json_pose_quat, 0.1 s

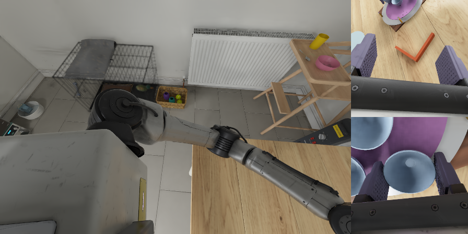R 440 -683 45, 9 30 -95, 100 -6 8, 66. L 459 -167 240, -28 -88 -37, -67 46 -58, 88. Base. Camera 166 66 627, 4 49 -87, 100 -8 0
{"right": {"position": [0.440, -0.683, 0.045], "rotation": [0.077, -0.713, -0.682, -0.140], "gripper": 0.066}, "left": {"position": [0.459, -0.167, 0.240], "rotation": [0.317, 0.239, -0.793, 0.462], "gripper": 0.088}, "base": [0.000, 0.000, 0.000]}

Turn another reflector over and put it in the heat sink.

{"right": {"position": [0.440, -0.682, 0.044], "rotation": [0.076, -0.716, -0.683, -0.123], "gripper": 0.055}}
